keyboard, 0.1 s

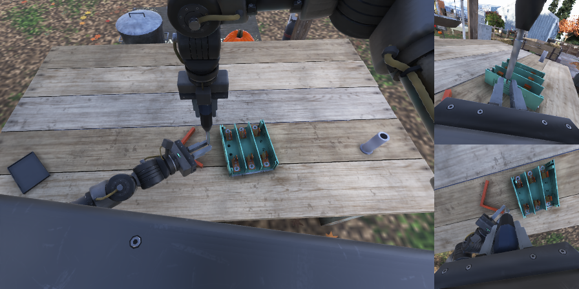R -30 419 343, 0 100 0, 100 0 3, 33. L -38 596 336, 80 18 57, 58 0 -82, 14. Base. Head 7 60. Camera 695, 0 87 50, 100 0 0

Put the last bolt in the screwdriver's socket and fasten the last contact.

R> x33 L> a5 r1 s3
